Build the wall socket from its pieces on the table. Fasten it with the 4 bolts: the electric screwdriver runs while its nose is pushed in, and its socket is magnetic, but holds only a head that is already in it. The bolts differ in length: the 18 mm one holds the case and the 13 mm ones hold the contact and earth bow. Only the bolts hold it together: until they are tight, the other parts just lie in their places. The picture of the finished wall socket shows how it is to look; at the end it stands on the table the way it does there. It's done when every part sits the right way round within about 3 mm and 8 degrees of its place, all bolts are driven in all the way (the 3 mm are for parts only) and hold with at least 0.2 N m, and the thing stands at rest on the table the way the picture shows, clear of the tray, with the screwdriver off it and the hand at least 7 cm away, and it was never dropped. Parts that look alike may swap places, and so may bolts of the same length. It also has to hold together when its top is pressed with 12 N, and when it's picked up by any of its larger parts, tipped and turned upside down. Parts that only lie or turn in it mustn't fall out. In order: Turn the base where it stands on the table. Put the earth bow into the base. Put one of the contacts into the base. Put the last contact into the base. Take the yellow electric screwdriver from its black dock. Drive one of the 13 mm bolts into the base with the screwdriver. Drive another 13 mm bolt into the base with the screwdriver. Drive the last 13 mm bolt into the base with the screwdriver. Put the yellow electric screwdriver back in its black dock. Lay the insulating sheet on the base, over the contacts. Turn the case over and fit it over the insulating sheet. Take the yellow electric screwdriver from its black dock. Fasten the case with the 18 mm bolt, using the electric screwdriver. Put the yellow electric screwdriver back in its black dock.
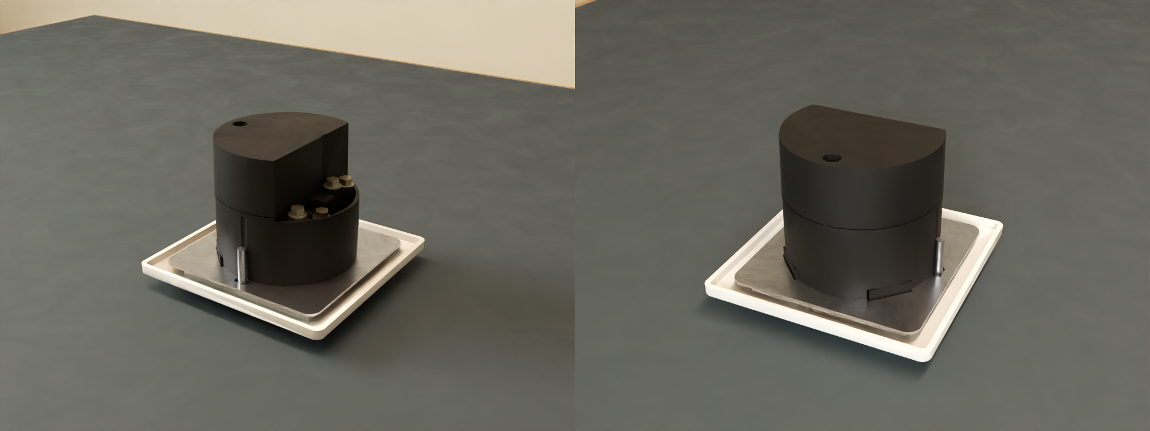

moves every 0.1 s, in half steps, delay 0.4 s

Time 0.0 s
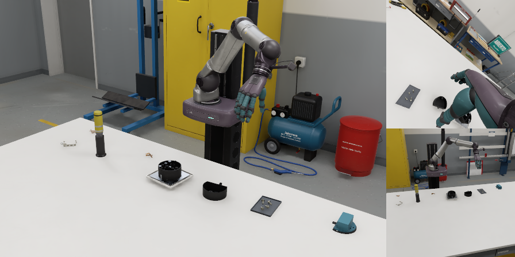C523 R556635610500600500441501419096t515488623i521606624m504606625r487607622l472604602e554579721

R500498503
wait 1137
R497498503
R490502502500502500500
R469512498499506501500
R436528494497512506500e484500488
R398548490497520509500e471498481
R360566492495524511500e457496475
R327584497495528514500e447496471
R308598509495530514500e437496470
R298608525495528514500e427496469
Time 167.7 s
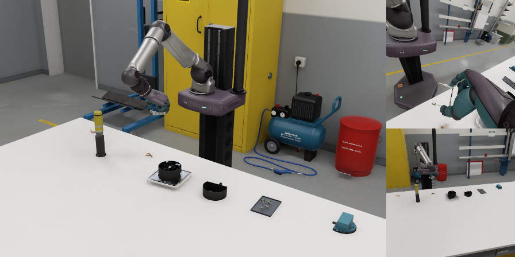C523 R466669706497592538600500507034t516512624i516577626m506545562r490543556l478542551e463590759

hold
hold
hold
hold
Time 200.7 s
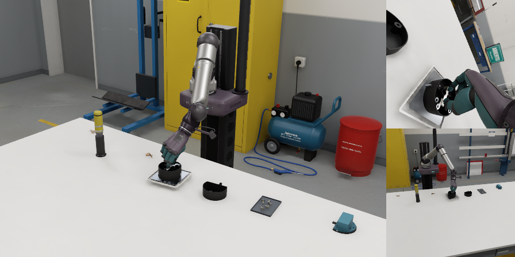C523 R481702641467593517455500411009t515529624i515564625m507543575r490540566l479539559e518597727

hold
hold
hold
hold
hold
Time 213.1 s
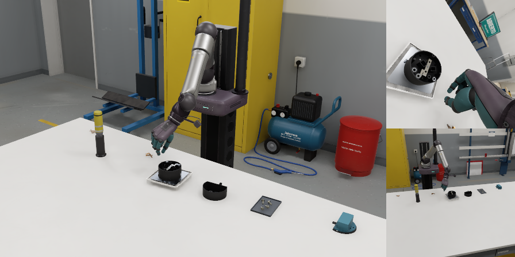C523 R469699665483596521428503430002t515534624i516560625m507543573r490541565l479539557e517587737

R468532571496528493500e487504496
R476534551497520497500
R487530531
R493524519
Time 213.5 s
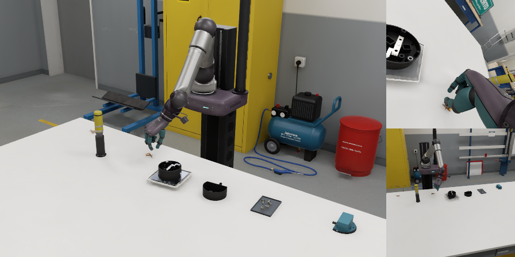C523 R461702683494598520414505449004t515533624i516561625m507544574r490540566l479539559e516583740

R497516509
hold
hold
hold
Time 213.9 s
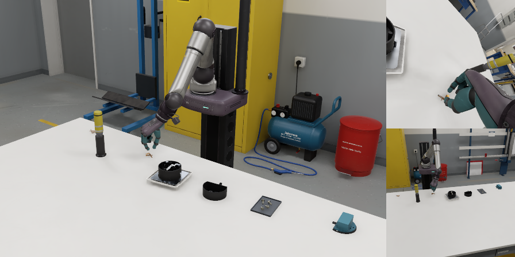C523 R456708692499598518408506461004t515533624i516561625m507544574r490540566l479539559e515585739

hold
hold
hold
hold
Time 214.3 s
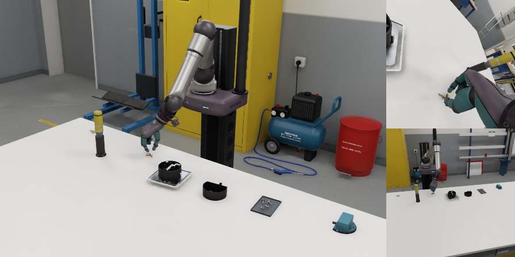C523 R456710693499598518408506462004t515533624i516561625m507544574r490540566l479539559e515586738

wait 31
R500502503499500499500
R500508503
R500518503
R501526501
R501530501
R500524503
R500516503
hold
hold
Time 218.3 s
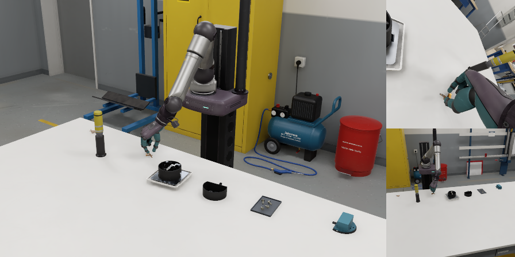C523 R456712693499598518408506462004t515533624i516561625m507544574r490540566l479539559e515587736

hold
hold
hold
hold
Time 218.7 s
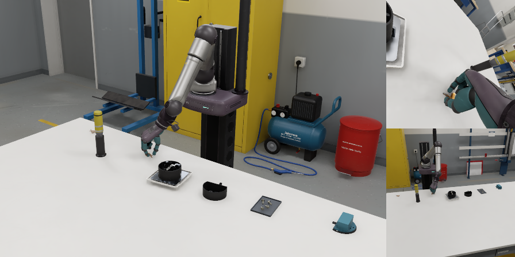C523 R456716693499598518408506462004t515533624i516561625m507544574r490540566l479539559e516590734

hold
R497500503
R497502503
R497506503
R500508503
R500508503
R500498503
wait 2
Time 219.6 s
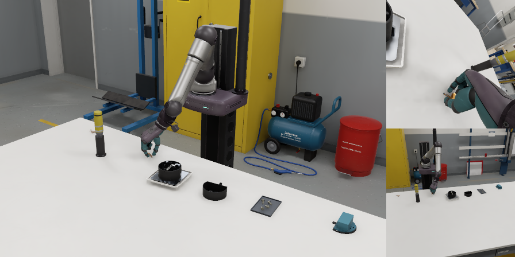C523 R456716693499598518408506462004t515533624i516561625m507544574r490540566l479539559e516590733

hold
hold
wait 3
R501500501
Rt500505500i500495500
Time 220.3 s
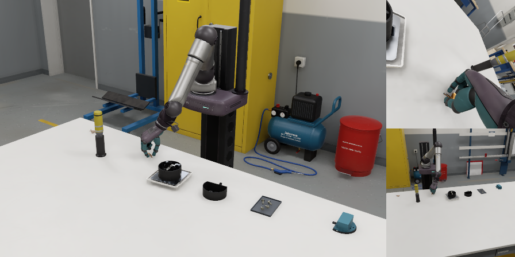C523 R456716693499598518408506462004t515533624i516561625m507544574r490540566l479539559e517591733

hold
R500502503i501494500
Rt500504500i501494500
Rt500504500i501494499
R500502503t500504500i501494499
Rt500501500
Rt501504498i501493498m500500498r500500499l500500499
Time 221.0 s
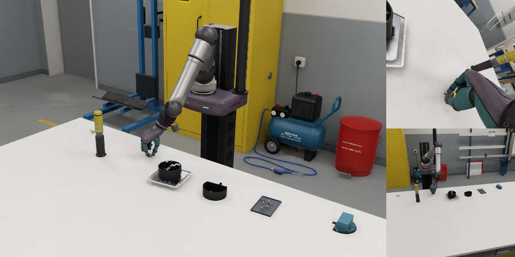C523 R456716693499598517408506462000t515538624i516557626m507544574r490540566l479539559e517591733

Rt501505498i501493498m500500497r500500497l500500497
Rt501506498i501492498m500500497
Rm500500497r500500497l501501498
Rm500500497r500500497l501501498
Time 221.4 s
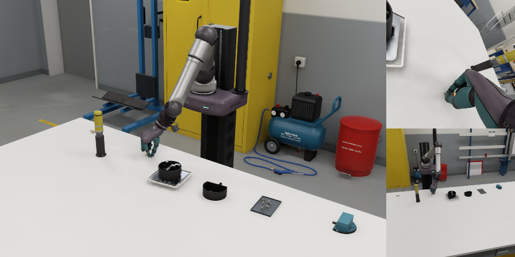C523 R456716693499598518408506462000t515540625i516553626m507544574r490540566l479539559e517591733

Ri501495498m500500497l500501498
R500498503m500500497r500501498
R500496503l500500499
R500490503m500500498r499501498
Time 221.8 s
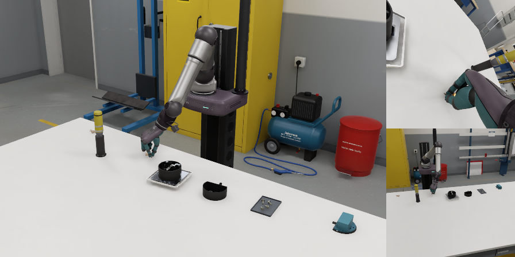C523 R456717693499598518408506462000t515540624i517551625m507544571r490540563l479540556e517591733

R500480503
R500472503i500497499
R500470503
R500474503
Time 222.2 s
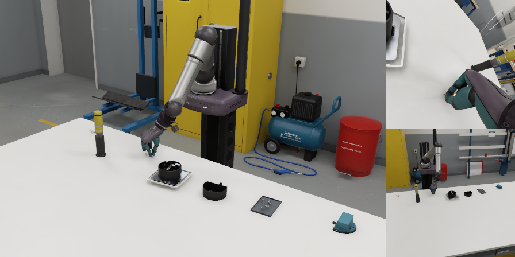C523 R456716693499598518408506461000t515539625i517549625m507544567r490541560l479540554e517591733

hold
R499492501
hold
Rt502508498
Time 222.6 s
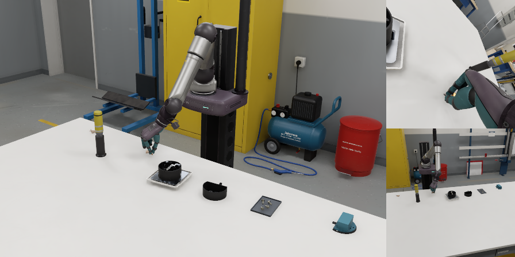C523 R456713693499598517408506461000t515539625i517549625m507544566r490541559l478540554e516588735

hold
Ri501497499
hold
Ri500497499
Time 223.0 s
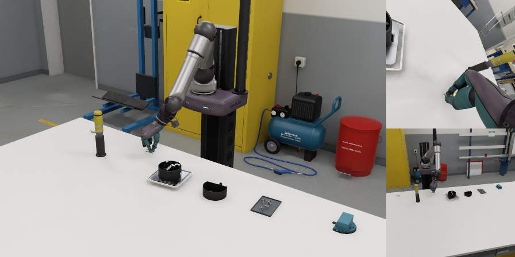C523 R456711693499598518408506462000t515539625i517550625m507544566r490541559l478540554e516587737

hold
R500498503
R500492503
R500484503
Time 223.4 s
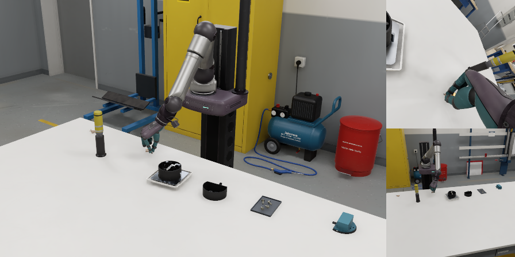C523 R456711693499598518408506462000t515539625i517550625m507544566r490541559l478540554e516587737

R500464503
R500442503
R499420501
R500406503
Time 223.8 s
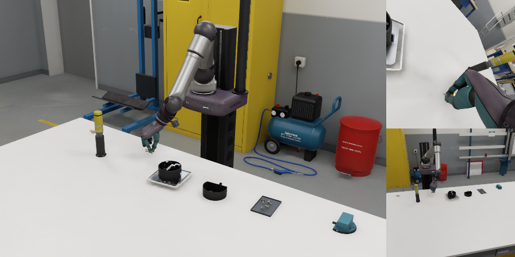C523 R456711693499598518408506461000t515539625i517550625m507544566r490541559l478540554e516587737

R500412503
R500428503
R500456503
R500476500
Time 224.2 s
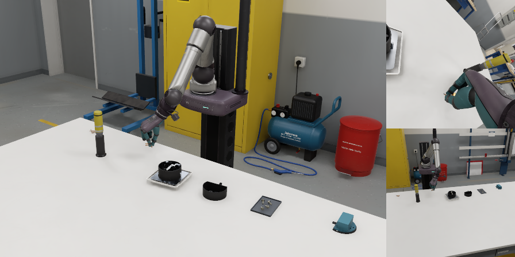C523 R456702693499598517408506461000t515539625i517550625m507544566r490541559l478540554e515582742

R499490501
hold
hold
hold
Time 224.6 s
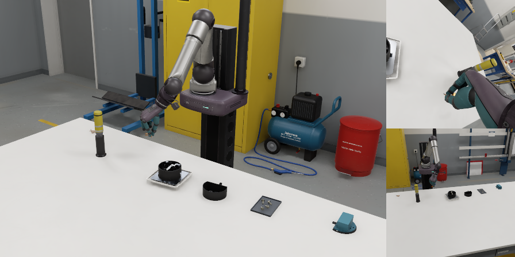C523 R456691693499598517408506461000t515539625i517550625m507544566r490541559l478540554e513575751

hold
B503504500
B509513500
B517526500
B524537500
B530545500
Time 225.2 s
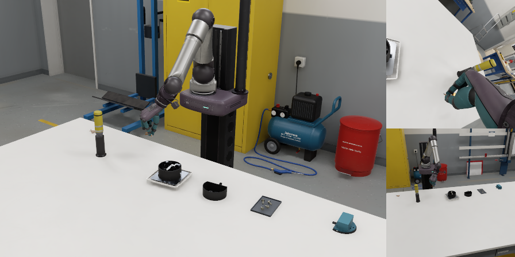C523 R456690693499598518408506461000t515539625i517550625m507544566r490541559l478540554e513575752

B533550500
B535554500
B536554500
B535552500
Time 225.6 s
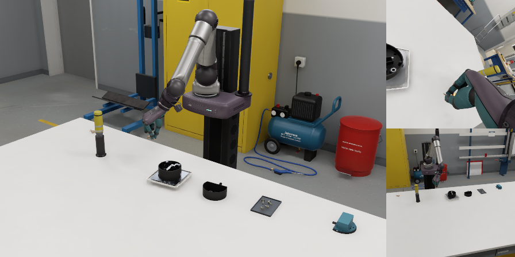C523 R461690681499598517408506461000t515539625i517550625m507544566r490541559l478540554e517575741

B531547500
B526540500
B520530501
B512518501
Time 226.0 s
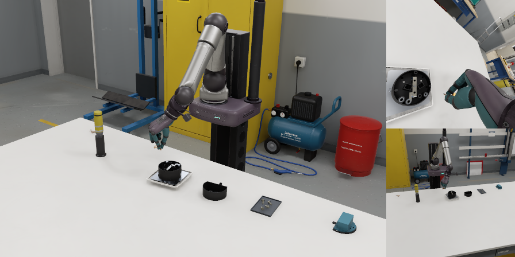C523 R470690655499598518408506461000t515539625i517550625m507544566r490541559l478540554e526575717

B505507500
hold
hold
hold
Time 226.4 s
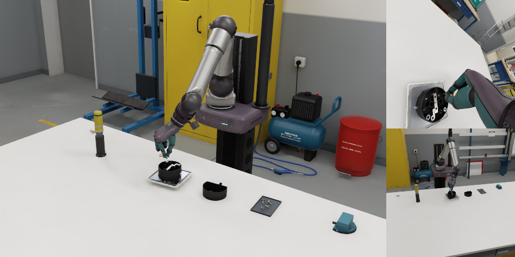C523 R476690638499598518408506461000t515539625i517550625m507544566r490541559l478540554e533575698

hold
hold
hold
hold
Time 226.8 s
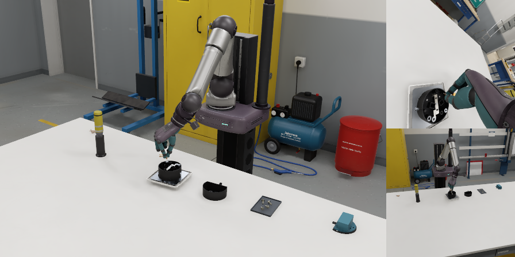C523 R476690638499598517408506461000t515539625i517550625m507544566r490541559l478540554e533575696

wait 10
R500498503503498500500
R500498503506496500500
R502500504510490501500
R503500506516484501500
R506500506524478501500
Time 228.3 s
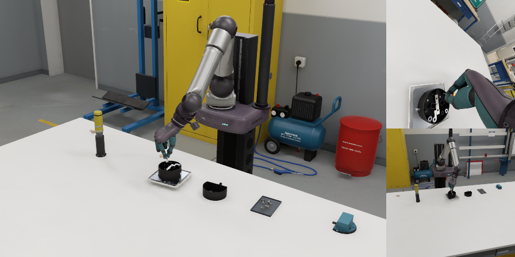C523 R476690637499598518408506461000t515539625i517550625m507544566r490541559l478540554e533575696

R507498507531472499500
R509500508534468499500
R509498508537466499500
R510500510537466499500
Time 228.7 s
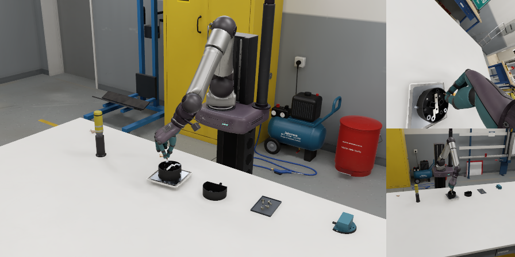C523 R476690638498597522410508458000t515539625i517550625m507544566r490541559l478540554e533575695

R509498508537468496500
R510500510537468496500
R509500508537468494500
R512500508537466494500
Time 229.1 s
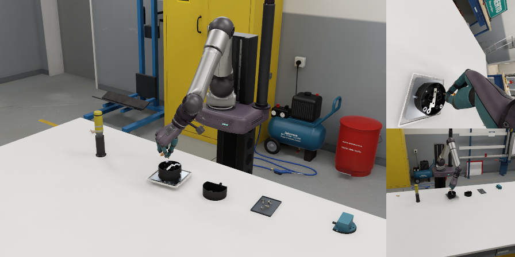C523 R477690639493592539418517446000t515539625i517550625m507544566r490541559l478540554e531576694

R512500508535466492500
R512502508535466492500
R512502508535466489500
R510502507535466489500
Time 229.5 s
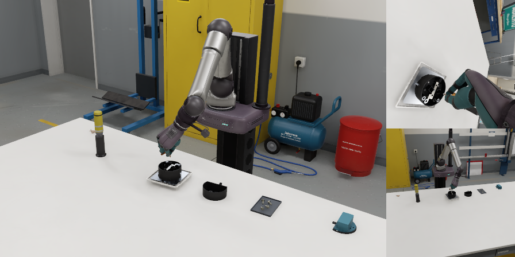C523 R479690641486582555429530436000t515539625i517550625m507544566r490541559l478540554e528578693

R510500507535466486500
R511498505534466488500
R512500508534468485500
R513500507534468485500
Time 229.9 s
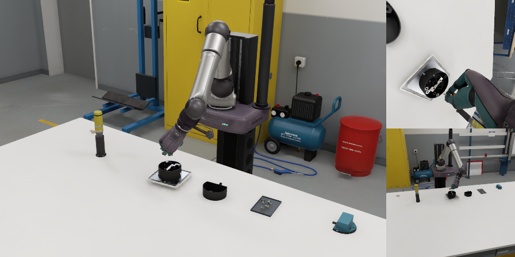C523 R480690642478571567444547432000t515539625i517550625m507544566r490541559l478540554e526579690

R511500505532466484500
R513500504532466484500
R511502505534466482500
R511500505532468481500
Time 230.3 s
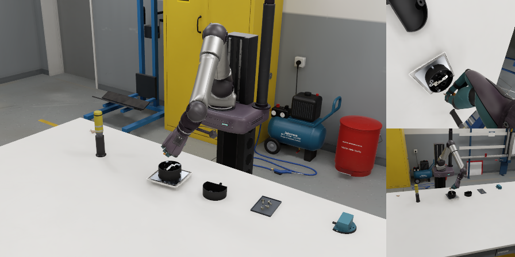C523 R482690643469559574461563433000t515539625i517550625m507544566r490541559l478540554e524582688

R513500504531468480500
R511498503531468480500
R511498503529466478500t501508497
R510498501529466478500
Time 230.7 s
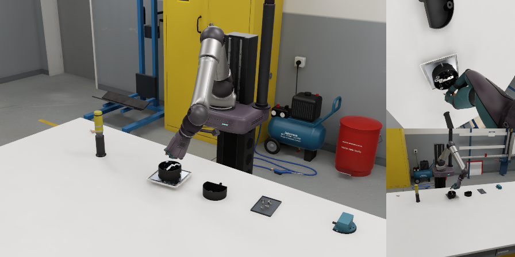C523 R483689644459548578479578441000t515539625i517550625m507544566r490541559l478540554e521584685

R513498501529466475500
R513498501529468475500
R513500498528468474500
R511506500525472477500
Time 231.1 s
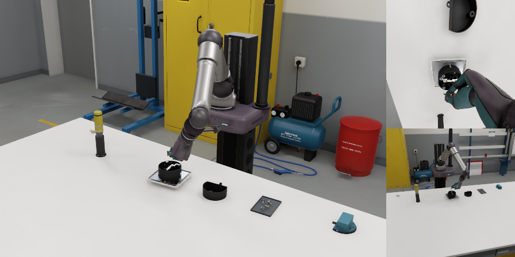C523 R485689644450540577499588453000t515539625i517550625m507544566r490541559l478540554e519587683

R508510500521474478500
R507518501517480483500
R504524501511486488500
R503526500507492493500
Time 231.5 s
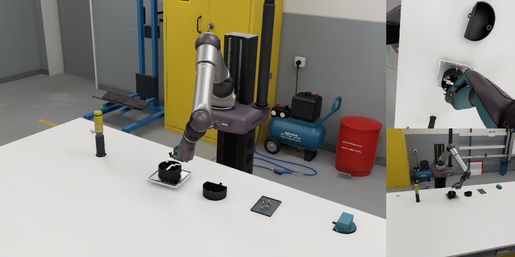C523 R487689644441535572519594470000t515540624i517551625m507544566r490541559l478540554e516590681

R501526501
R500518503
R500510503
hold
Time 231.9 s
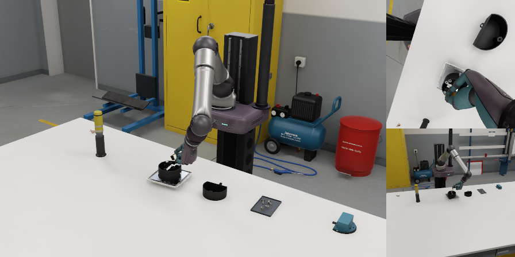C523 R488691643435534568532593483000t515540624i517551625m507544566r490541559l478540554e514593679

hold
hold
hold
hold
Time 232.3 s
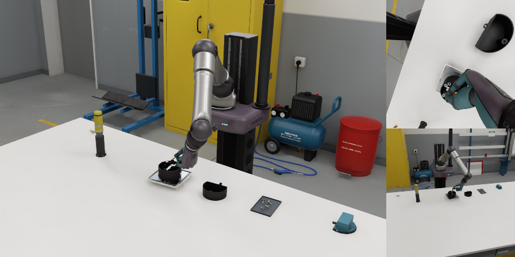C523 R488695643435534568533593485000t515540624i517551625m507544566r490541559l478540554e514595677

hold
hold
hold
hold
Rt502507498
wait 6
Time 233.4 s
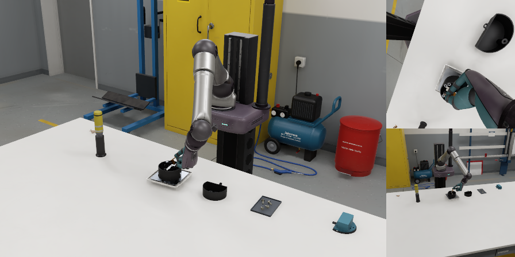C523 R488695643435534568533593485000t515539624i517551625m507544566r490541559l478540554e514595677

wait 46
R500502503500498503500
R500506503500498506500
R500510503500496508500
R500510503502496510500
R499508504
hold
hold
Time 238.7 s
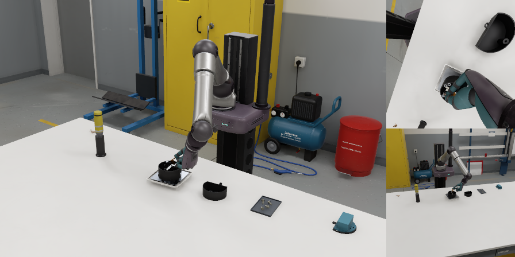C523 R488695643434533567532593485000t515539624i517551625m507544566r490541559l478540554e514595677

R500500503
hold
hold
hold
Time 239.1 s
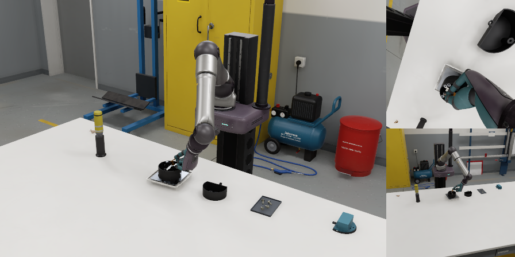C523 R488697643431530566528595487000t515539624i517551625m507544566r490541559l478540554e516596675

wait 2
R500500500
hold
R501504501
R500504503
R500506503
R500506503
R500508503
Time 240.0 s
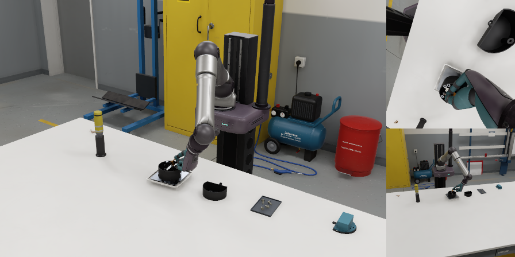C523 R488697643431530566528595487000t515539624i517551625m507544566r490541559l478540554e516597675

R500506500
R500506500
R501506499
hold
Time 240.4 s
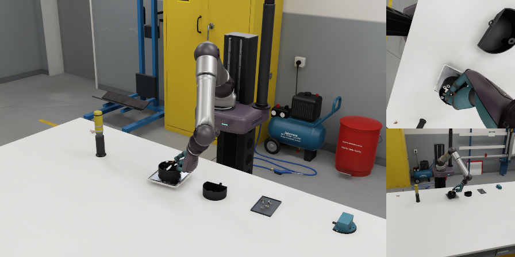C523 R488698643431530566528595487000t515539624i517551625m507544566r490541559l478540554e516597675

R500504500
R500504500
hold
hold
